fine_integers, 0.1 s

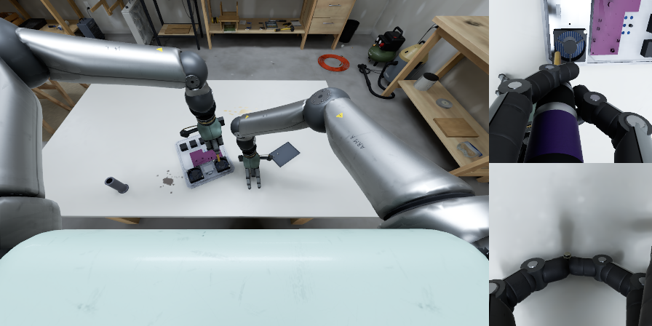R 497 -54 6, -9 -21 -97, -99 9 8, 0, tips 0 -9 129, 23 85 143, 0 4 131, -23 91 138. L 513 119 218, 7 -1 -100, 94 34 7, 24, tips 0 9 144, 23 -2 147, 0 -33 146, -23 10 140. Base. Head 0 60. Camera 123 1 746, 49 0 -87, 0 -100 0
49654,-5429,644,19899,-21502,1326,0,0,-945,12883,2303,8479,14263,0,449,13060,-2303,9104,13830,51279,11928,21788,17692,25155,556,2396,0,861,14441,2303,-171,14680,0,-3305,14620,-2303,1003,14009,0,0,0,-15,10488

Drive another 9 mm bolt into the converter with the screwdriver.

49576,-5454,1950,19902,-21517,1380,0,0,-442,12568,2303,8877,13963,0,-291,12547,-2303,8404,14230,51251,11911,21891,17698,25161,555,920,0,-948,13524,2303,-77,14645,0,-576,13755,-2303,1060,13949,6,-14,-3,-15,10488
